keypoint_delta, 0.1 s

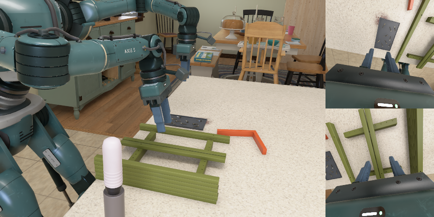R 13 332 740, 23 97 -6, -28 1 -96, 53. L 88 281 1044, 0 100 0, -29 0 -96, 34. Base. Camera 452, 1 36 93, 100 -2 0

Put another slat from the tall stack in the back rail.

R493484478487502497489502506 L500500500500500500500500500 B500500500
